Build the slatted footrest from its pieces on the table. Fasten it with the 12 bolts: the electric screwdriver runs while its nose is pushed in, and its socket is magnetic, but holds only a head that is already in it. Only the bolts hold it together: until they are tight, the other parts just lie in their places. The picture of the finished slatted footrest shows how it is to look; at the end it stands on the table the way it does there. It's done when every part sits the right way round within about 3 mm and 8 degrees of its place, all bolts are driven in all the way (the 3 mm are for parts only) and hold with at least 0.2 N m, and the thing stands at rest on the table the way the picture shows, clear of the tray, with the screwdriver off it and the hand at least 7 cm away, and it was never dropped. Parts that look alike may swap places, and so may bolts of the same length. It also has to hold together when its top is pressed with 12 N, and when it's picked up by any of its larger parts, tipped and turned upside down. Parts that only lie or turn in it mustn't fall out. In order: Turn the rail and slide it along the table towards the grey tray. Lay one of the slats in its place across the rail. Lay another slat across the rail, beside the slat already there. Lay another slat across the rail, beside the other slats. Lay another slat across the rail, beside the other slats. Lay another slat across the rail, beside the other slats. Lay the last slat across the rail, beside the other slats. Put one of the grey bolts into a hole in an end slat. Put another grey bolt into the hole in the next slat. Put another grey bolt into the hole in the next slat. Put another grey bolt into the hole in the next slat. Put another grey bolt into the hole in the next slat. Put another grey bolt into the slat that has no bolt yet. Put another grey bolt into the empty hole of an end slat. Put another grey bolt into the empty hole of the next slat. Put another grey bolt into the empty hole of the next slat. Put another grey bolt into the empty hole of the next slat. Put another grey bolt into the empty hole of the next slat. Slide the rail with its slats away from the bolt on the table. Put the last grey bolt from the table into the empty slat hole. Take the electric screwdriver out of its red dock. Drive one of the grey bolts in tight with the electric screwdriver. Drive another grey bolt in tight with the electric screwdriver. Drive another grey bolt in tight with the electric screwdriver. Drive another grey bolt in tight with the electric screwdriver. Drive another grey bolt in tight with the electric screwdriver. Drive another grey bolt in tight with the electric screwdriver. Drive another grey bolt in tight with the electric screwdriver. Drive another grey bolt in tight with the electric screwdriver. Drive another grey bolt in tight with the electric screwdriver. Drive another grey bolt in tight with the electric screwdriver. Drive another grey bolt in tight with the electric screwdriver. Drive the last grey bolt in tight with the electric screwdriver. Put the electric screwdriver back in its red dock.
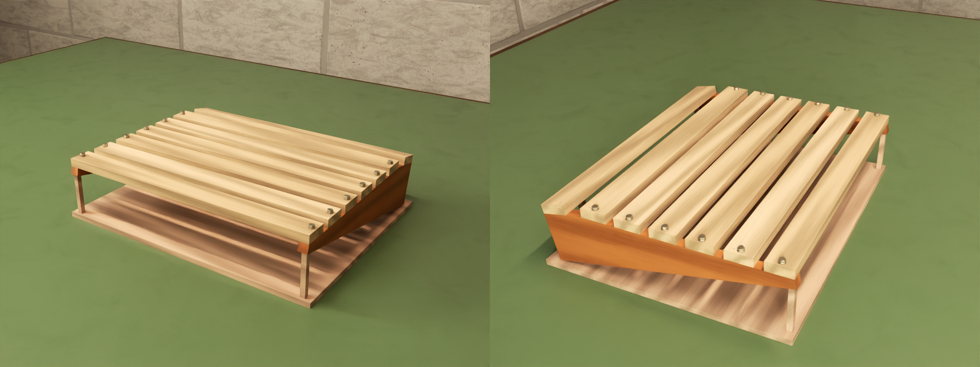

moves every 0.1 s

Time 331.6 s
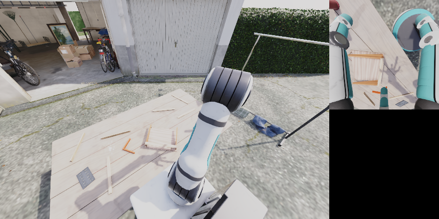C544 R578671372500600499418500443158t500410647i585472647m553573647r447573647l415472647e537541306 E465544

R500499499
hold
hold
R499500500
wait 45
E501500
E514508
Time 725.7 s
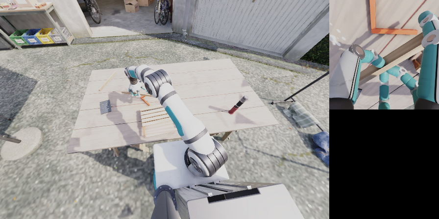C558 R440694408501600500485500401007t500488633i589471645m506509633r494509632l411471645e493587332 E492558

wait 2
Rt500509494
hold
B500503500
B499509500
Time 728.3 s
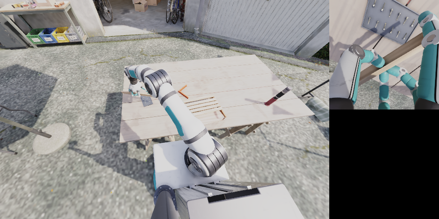C558 R440694408501600500485500401007t500488633i589471645m507509633r493509632l411471645e493587332 E492558

B496555500
B496552500
B496548500
B496543499
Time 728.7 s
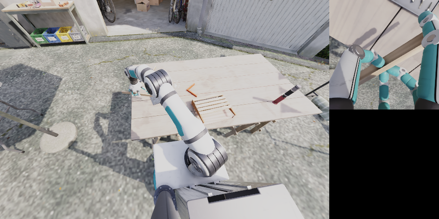C558 R440694408501600500485500401007t500487633i589471645m507509633r493509632l411471645e491587332 E492558

B497539499
B497534500
B498528500
B498523500
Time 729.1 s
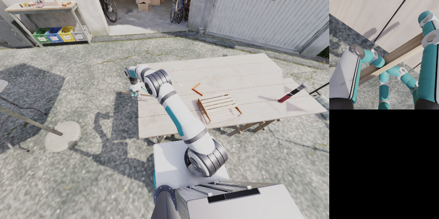C558 R441694408501600500485500401007t500487633i589471645m507509633r493509632l411471645e494587332 E492558

B499517500
B499511500
hold
hold
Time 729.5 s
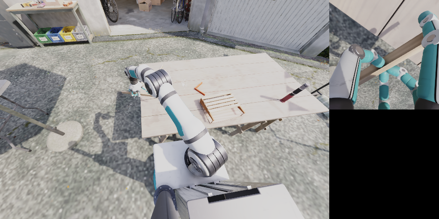C558 R441694408501600500485500401007t500487633i589471645m507509633r493509632l411471645e494587332 E492558

hold
hold
hold
hold
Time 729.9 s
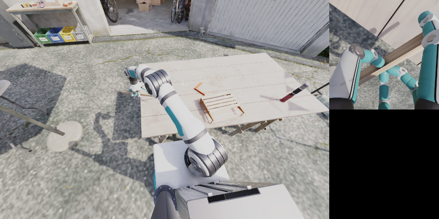C558 R440694408501600500485500401007t500487633i589471645m507509633r493509632l411471645e493587332 E492558

hold
Rm500488492
hold
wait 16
Rr500490493
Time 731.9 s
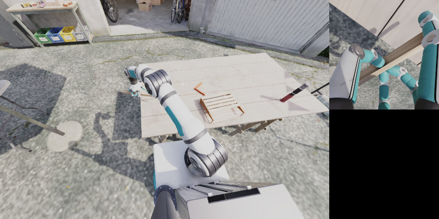C558 R440694408501600500485500401007t500487633i589471645m507509633r493509632l411471645e493587332 E492558

hold
hold
hold
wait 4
R505495498500503500500
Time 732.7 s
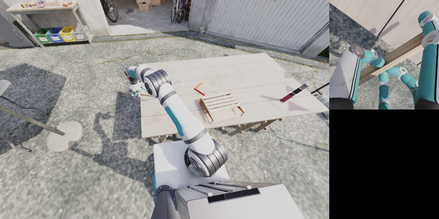C558 R440694408501600500484500401007t500487633i589471645m507508633r493509632l411471645e493587332 E492558

R509491498500506500500
R516483497500511500500
R523475496500516500500
R529468495500521500500
